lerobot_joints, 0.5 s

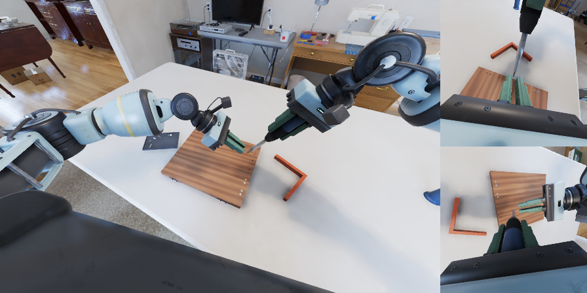R joints 126 37 -84 101 -71 71 -116, 512 -62 985, 0 50 -87, 0 87 50, 32. L joints 103 41 -79 102 109 -48 138, 511 29 891, 0 -79 -61, -100 0 0, 9. Torso joints 357. Base. Head 14 50. Camera 206 19 1254, 62 16 -77, 24 -97 0
{"right_j1.pos": 126.1, "right_j2.pos": 37.1, "right_j3.pos": -84.3, "right_j4.pos": 101.3, "right_j5.pos": -71.0, "right_j6.pos": 70.7, "right_j7.pos": -116.2, "right_grip.pos": 29, "left_j1.pos": 103.3, "left_j2.pos": 40.6, "left_j3.pos": -79.2, "left_j4.pos": 102.4, "left_j5.pos": 109.0, "left_j6.pos": -48.4, "left_j7.pos": 138.3, "left_grip.pos": 8, "t1.pos": 357.5, "forward.pos": 0.0, "left.pos": 0.0, "turn_left.pos": 0.0, "pan.pos": 14.2, "tilt.pos": 50.1}

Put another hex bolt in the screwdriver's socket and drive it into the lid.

{"right_j1.pos": 129.8, "right_j2.pos": 28.5, "right_j3.pos": -89.0, "right_j4.pos": 98.3, "right_j5.pos": -75.3, "right_j6.pos": 77.0, "right_j7.pos": -110.0, "right_grip.pos": 0, "left_j1.pos": 100.4, "left_j2.pos": 37.1, "left_j3.pos": -77.8, "left_j4.pos": 92.8, "left_j5.pos": 111.4, "left_j6.pos": -50.7, "left_j7.pos": 130.2, "left_grip.pos": 9, "t1.pos": 357.3, "forward.pos": 0.0, "left.pos": -0.1, "turn_left.pos": 0.0, "pan.pos": 14.3, "tilt.pos": 50.1}
